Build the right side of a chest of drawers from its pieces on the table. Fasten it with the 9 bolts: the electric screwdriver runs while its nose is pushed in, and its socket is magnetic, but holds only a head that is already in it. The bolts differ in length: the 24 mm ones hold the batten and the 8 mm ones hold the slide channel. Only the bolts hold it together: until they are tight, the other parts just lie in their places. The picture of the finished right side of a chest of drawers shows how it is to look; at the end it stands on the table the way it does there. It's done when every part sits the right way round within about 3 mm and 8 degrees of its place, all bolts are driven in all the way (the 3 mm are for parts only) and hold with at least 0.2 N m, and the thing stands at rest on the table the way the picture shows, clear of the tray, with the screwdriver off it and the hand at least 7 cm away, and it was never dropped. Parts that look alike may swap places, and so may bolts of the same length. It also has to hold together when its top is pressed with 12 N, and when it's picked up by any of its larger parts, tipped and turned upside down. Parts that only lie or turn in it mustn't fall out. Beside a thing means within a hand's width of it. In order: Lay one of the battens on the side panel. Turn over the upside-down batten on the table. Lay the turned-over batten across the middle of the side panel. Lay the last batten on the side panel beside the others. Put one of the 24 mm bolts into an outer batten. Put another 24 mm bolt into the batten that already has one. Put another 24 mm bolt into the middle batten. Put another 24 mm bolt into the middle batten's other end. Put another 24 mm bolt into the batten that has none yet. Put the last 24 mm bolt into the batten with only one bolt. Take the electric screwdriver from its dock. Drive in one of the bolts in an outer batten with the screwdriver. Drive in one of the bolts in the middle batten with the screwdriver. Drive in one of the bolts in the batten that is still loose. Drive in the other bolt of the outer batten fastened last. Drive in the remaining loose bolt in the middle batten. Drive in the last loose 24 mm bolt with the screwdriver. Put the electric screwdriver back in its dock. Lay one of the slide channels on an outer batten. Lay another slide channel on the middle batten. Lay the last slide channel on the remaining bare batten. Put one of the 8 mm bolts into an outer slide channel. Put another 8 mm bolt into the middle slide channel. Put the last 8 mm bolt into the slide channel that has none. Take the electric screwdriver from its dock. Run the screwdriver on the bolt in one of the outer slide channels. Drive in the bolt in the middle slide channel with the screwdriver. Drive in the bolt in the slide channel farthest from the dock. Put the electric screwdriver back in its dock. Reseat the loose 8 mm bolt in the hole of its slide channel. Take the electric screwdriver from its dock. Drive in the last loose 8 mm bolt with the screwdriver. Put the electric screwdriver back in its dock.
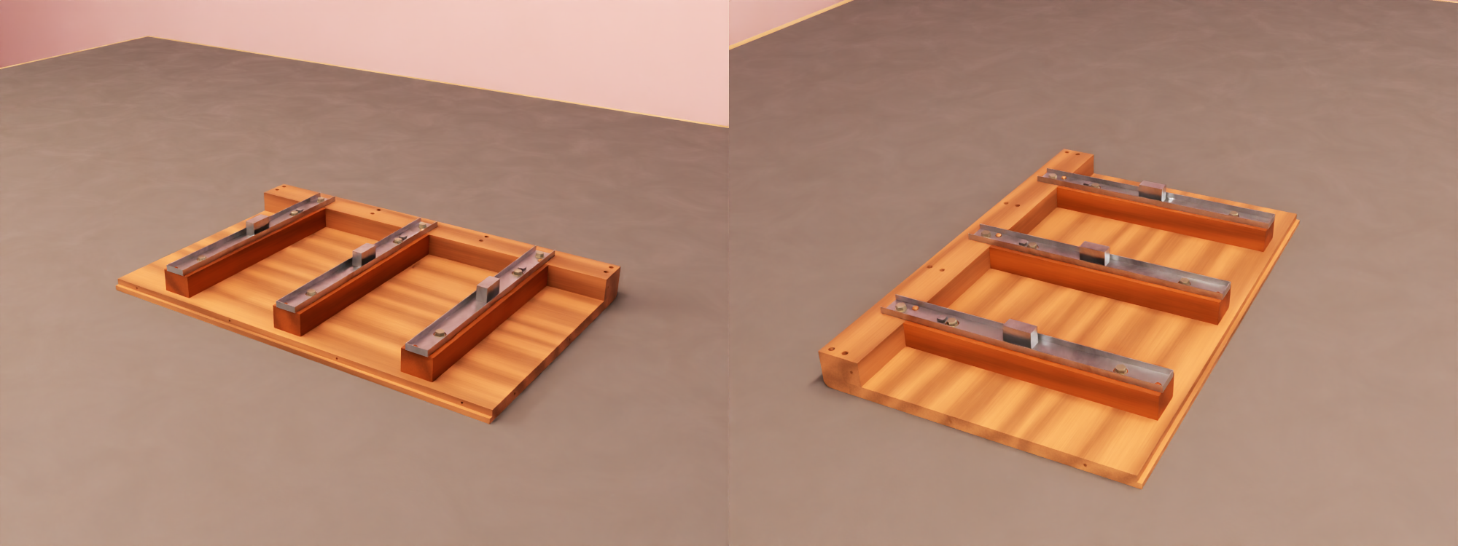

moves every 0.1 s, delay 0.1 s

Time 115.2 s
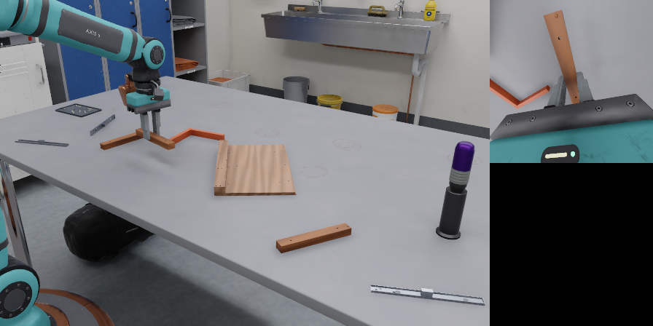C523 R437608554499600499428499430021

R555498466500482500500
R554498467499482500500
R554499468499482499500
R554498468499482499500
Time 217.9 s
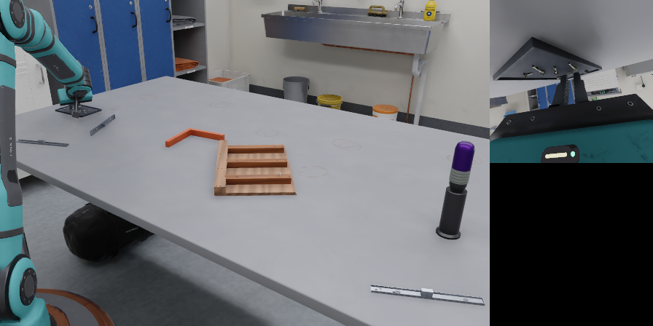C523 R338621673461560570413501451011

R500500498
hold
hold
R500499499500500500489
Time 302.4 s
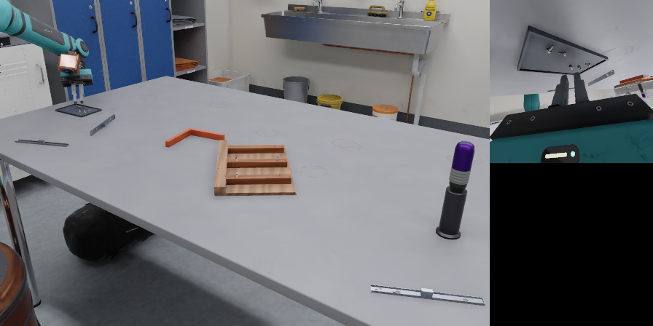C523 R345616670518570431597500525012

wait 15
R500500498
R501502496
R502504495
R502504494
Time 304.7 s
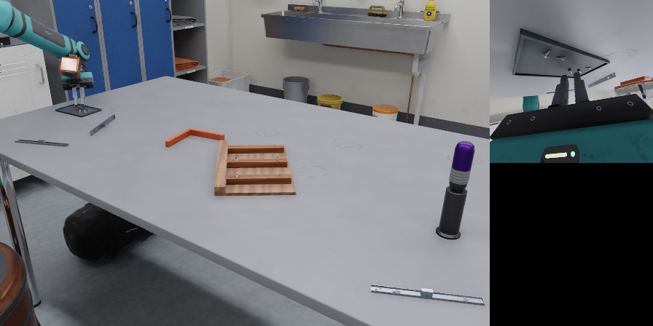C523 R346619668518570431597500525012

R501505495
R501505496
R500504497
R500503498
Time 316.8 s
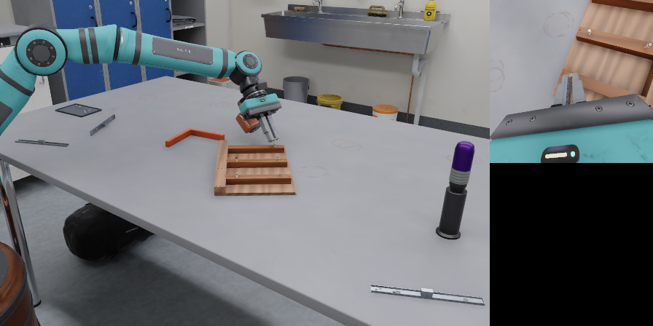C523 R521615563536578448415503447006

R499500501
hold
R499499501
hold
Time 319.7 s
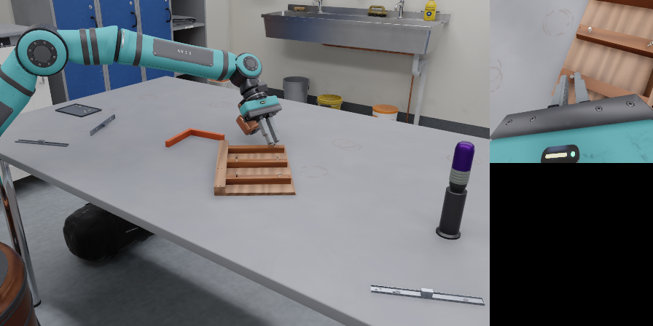C523 R521616563536578448415503447013

hold
hold
hold
hold
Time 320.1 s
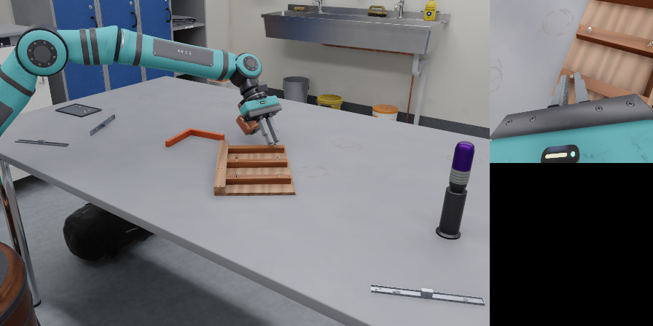C523 R521616563536578448415503447013

hold
hold
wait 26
R499497501
R498493501
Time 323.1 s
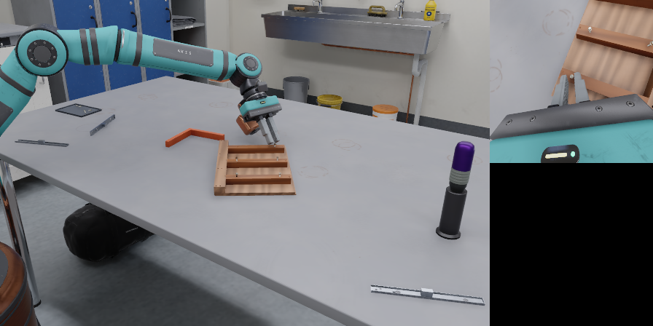C523 R521616563536578448415503447013

R498487501
R496477502501501499500
R493470504501502498500
R483471510503507495500
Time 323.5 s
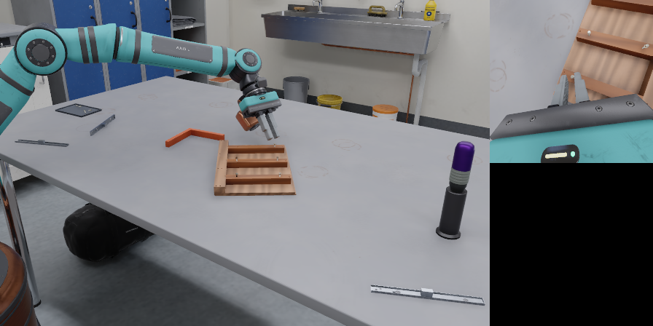C523 R520612563536578448415504447013

R472479517504512492500
R460490525506517489500
R453496531507520486500
R448500533508522485500
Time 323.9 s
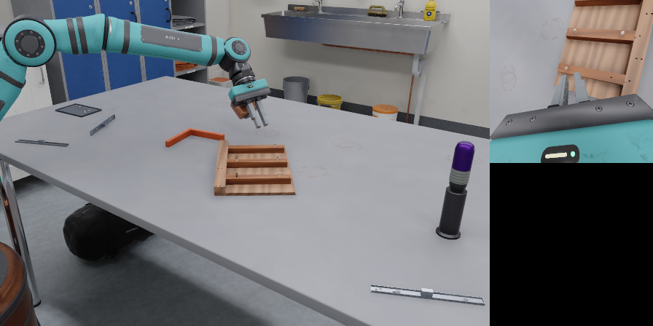C523 R513606568536577447410513458013

R447501533508523485497
R447501534509523485506
R447501534509522485500
R447501533508522484500
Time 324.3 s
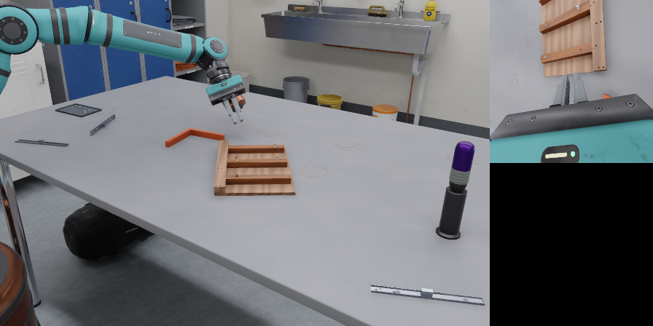C523 R493606582535575445407535489009

R446502532508522484500
R446502534508522484500
R445501534509522484500
R446499533509522484500
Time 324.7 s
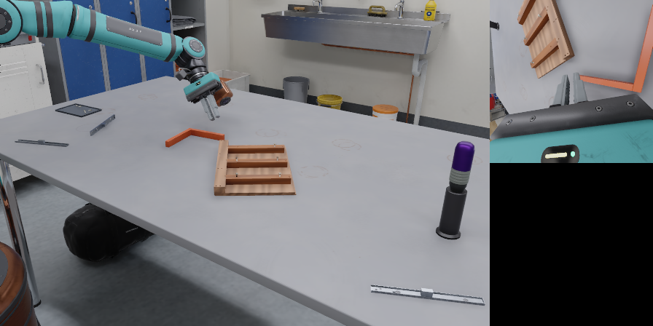C523 R477607592535574443415551513009

R448499531509522484500
R449499531508522484500
R449501531508522484500
R448501530508522484500
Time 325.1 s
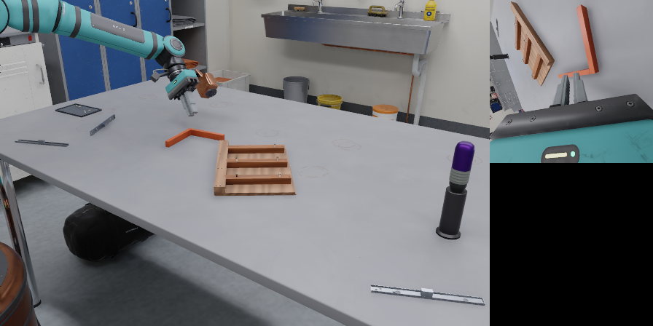C523 R457607605535573441437565542009

R448500530508522483500
R447500530508521483500
R446499531508521483500
R444500532508521483500
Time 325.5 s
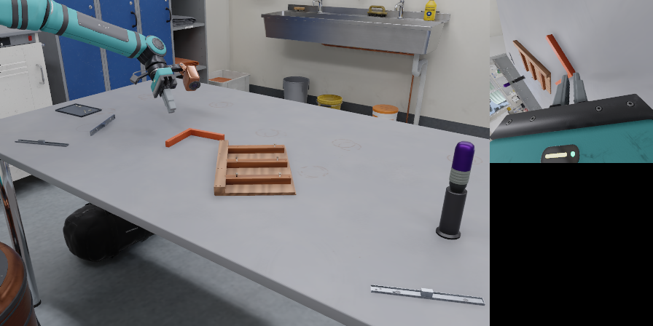C523 R439608616534571439465570562009

R444500532509521483500
R444501532508521483500
R445501530508521482500
R446501530508521482500
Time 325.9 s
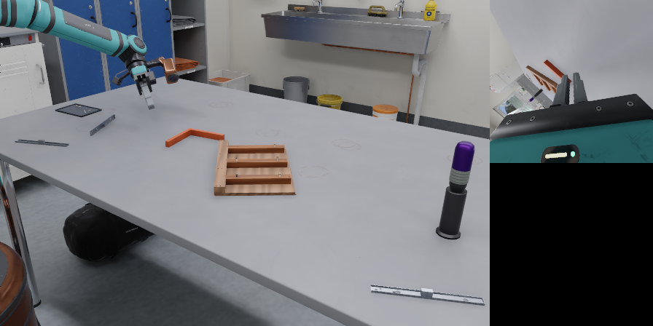C523 R420608627534570437497568574009

R446501530508521482500
R445500530508521483500
R445501529508520483500
R445501530508520482500
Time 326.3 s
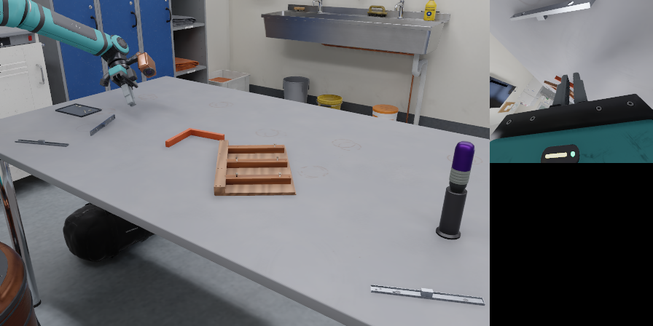C523 R401608638534568435530557576009

R446501531508520482500
R445501531508521482500
R445501530508520482500
R444500531508520481500
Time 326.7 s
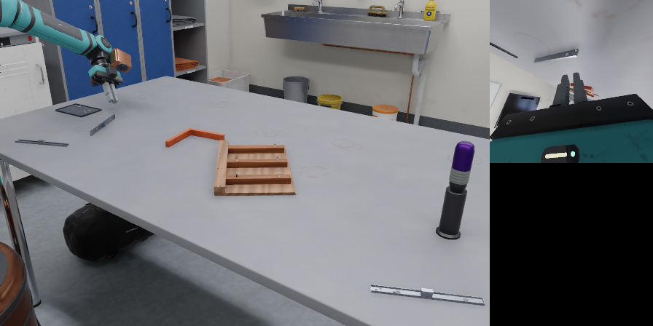C523 R382609649534567434559540570009

R444500532508520481500
R444501532508520481500
R446502530508519482500
R453503526507517484500
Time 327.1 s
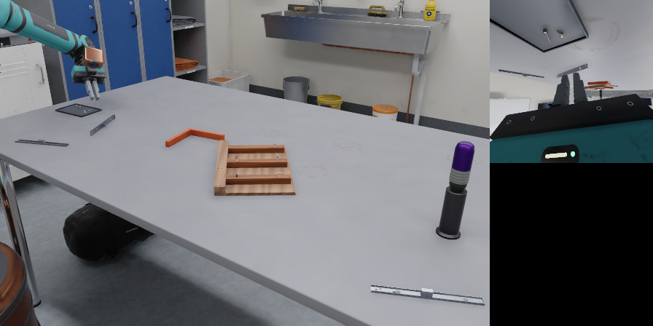C523 R362610660534565432581516556009

R462505521506513487500
R477510513504509492500
R488513506
R496514501
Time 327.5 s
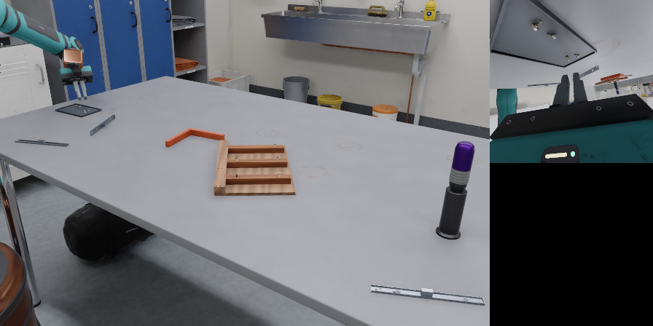C523 R350612667534565432590500544009

R499510499
R500505499
R500501499
hold
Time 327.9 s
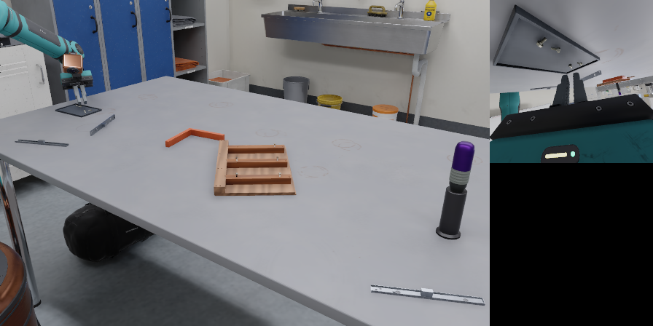C523 R349616667533565431590500543009

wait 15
R500500498
R501502496
R501503495
R502504494
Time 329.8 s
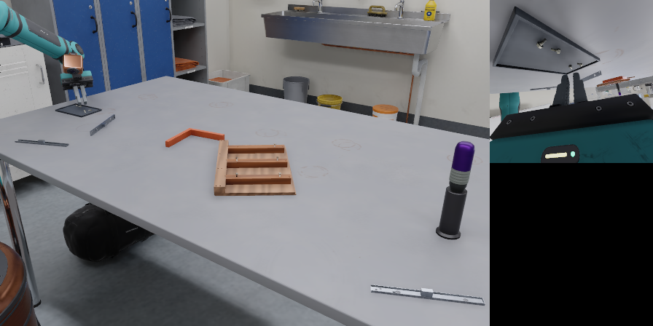C523 R349617667533565431590500543009

R502504494500501499500
R502504494
R501504495
R501504496
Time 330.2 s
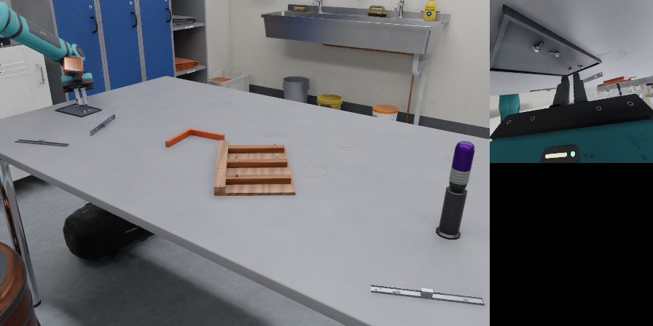C523 R350618666533565431590500543009

R502505496
R502505497
R501504498
R500503499
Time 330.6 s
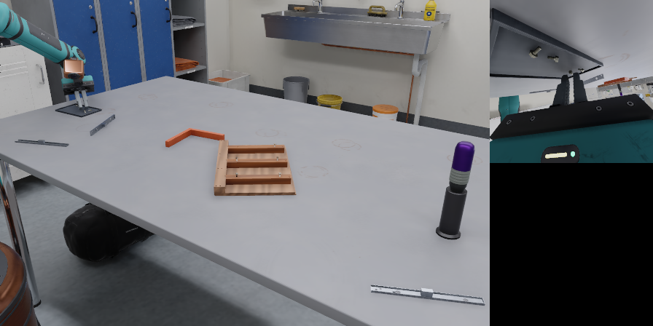C523 R351621665533565431591499542009

hold
R499501499
R499500499500500500491
hold
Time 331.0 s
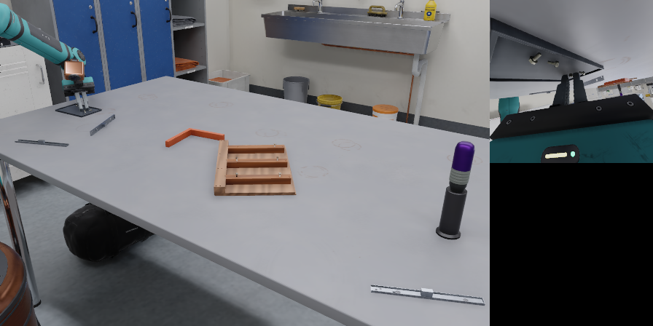C523 R351622665533565431591499543009

R500499499
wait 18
R500498499
R500494499
R501487498
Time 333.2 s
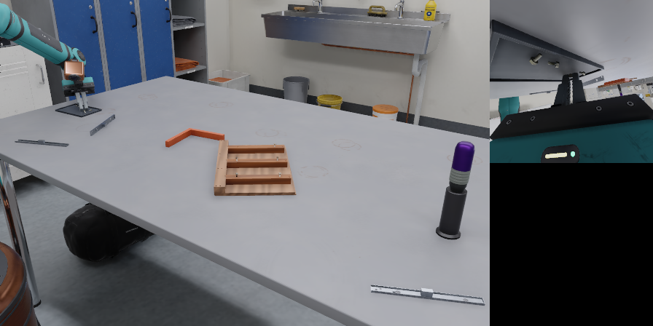C523 R351622665533564431591500542006

R504477494502500501500
R512473489504500501500
R524477480507500502500
R536485473510501503500
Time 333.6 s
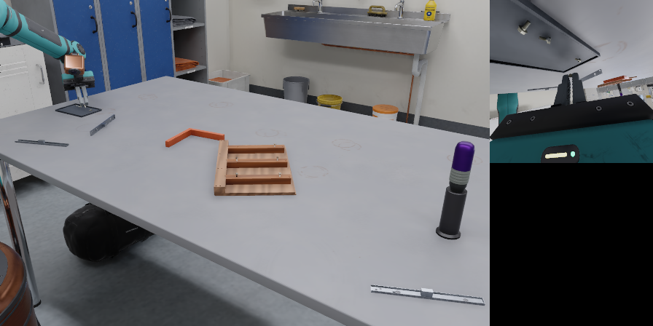C523 R353615663532567433591499542006

R544492467512501505500
R549495463514501505500
R551496462514501505500
R552495461515501504500
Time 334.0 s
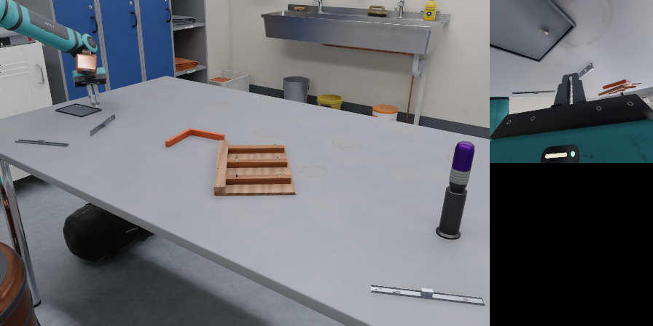C523 R368612651527577443591499541006

R553496461515501505500
R553496461515501505500
R553496461514501505500
R552495460514501504500
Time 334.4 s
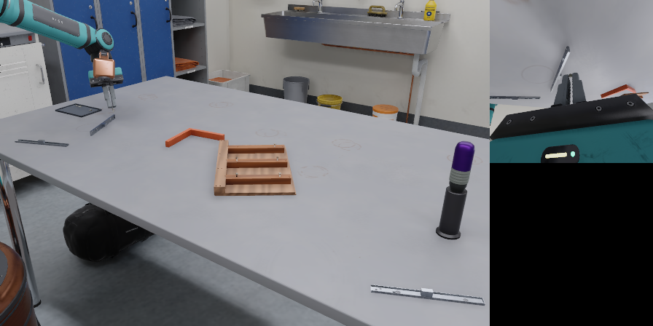C523 R387612638521588457592498539006

R551496460514501504500
R551496460514501505500
R552497460514501505500
R554497459514501505500
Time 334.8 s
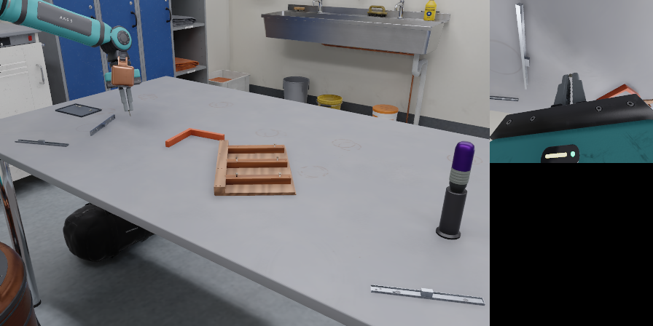C523 R405611624514595472593497538006

R553497459514501505500
R552496460514501505500
R551496461514502505500
R552495461514502505500
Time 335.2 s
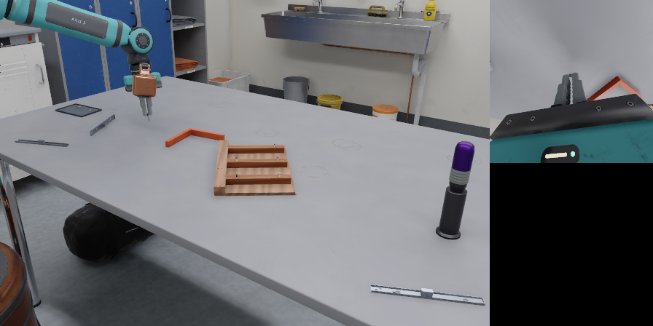C523 R423610610507599489593497536006

R552496461514502505500
R553495461514501506500
R552495461514501506500
R552496460514501506500
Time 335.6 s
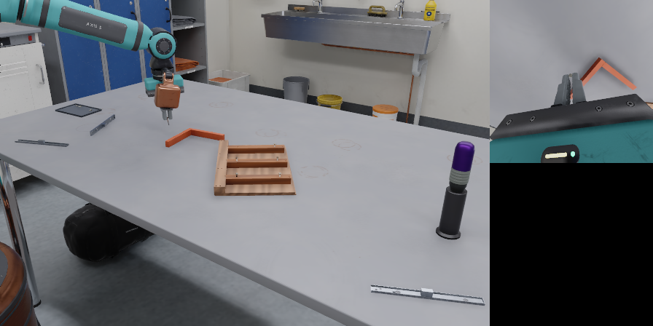C523 R441609596500600506594498534006

R551496460514502505500
R550497460514502506500
R551497462513502506500
R551497463513501506500
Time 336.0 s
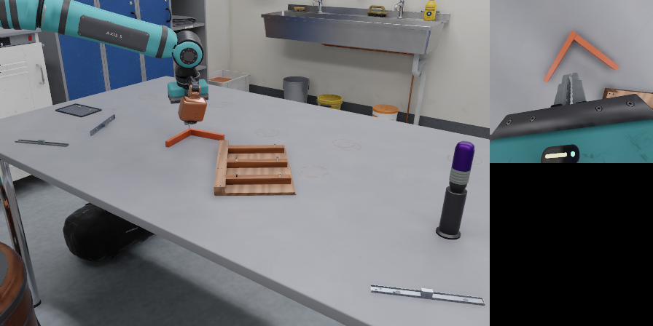C523 R459608582493597523595499532006

R551497465513501506500
R551496465514501506500
R550497464514501506500
R549498464514501506500
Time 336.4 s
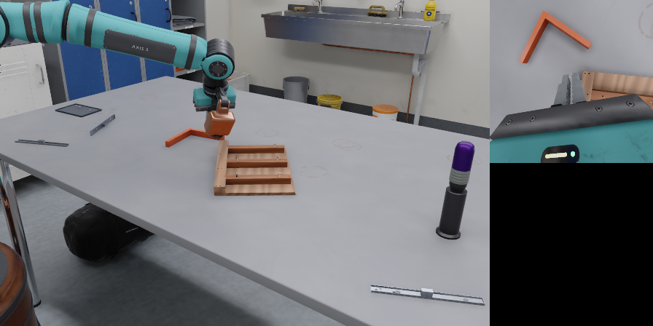C523 R475608571487592537595501531006

R545499466513501506500
R538500472510501505500
R525506481507501504500
R513511490
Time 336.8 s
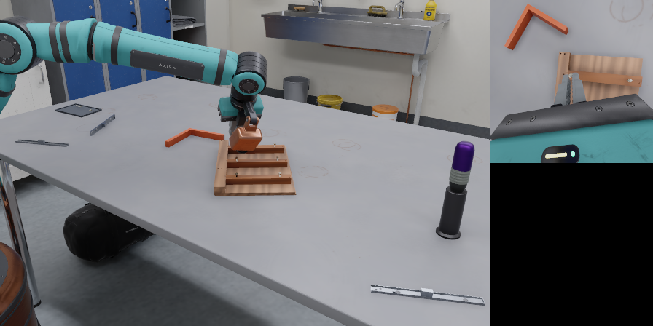C523 R493608558481584551595504530006

R504512496
R500509500
hold
R499500501
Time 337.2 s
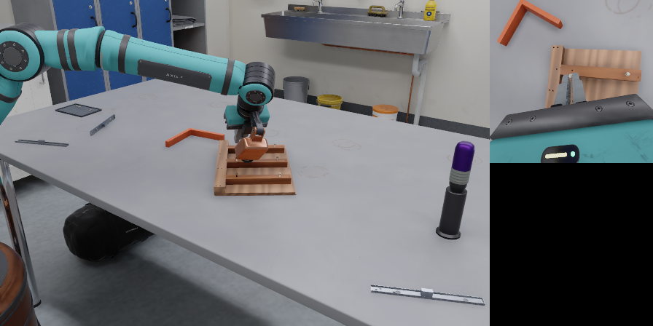C523 R495612556480582553595504530006

hold
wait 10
R498498503
R498498505
R497498508
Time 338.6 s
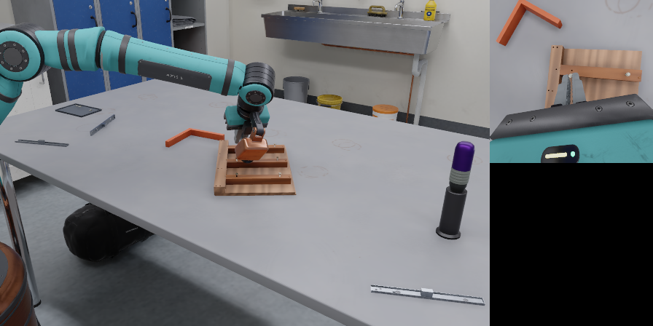C523 R496612556480582553595504530006

R497499508501500500500
R497500508
R497501506
R498501504
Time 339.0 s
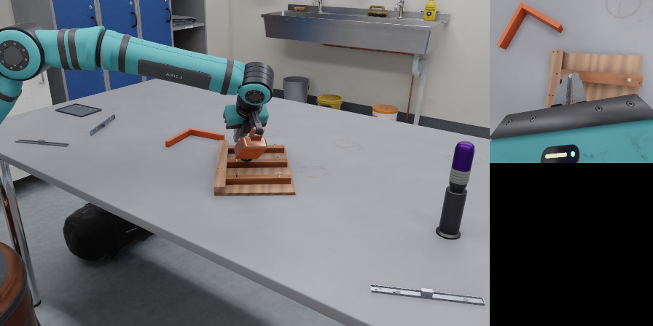C523 R495613559480582554595504530006

R498501502
hold
R498501500
hold
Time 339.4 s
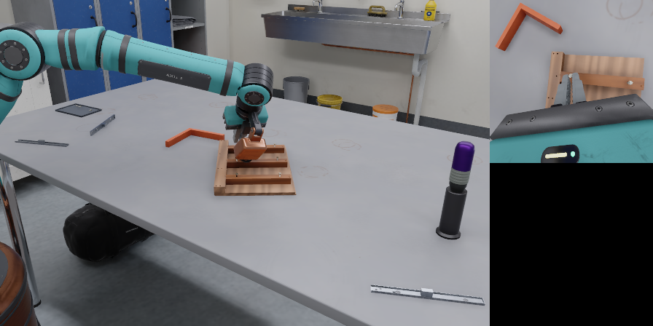C523 R495613560480582554595504530006

R499500500
R499500500
R499501500
hold
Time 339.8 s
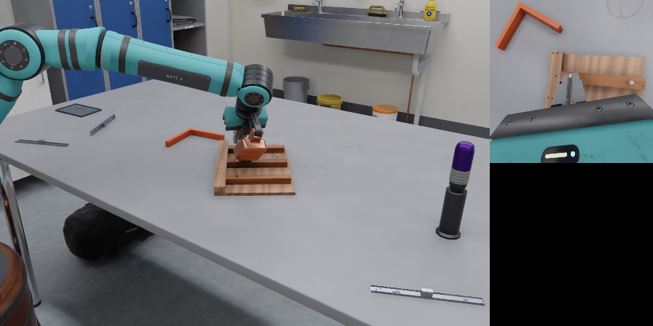C523 R495614560480582554595504530006

R499498500
hold
hold
hold
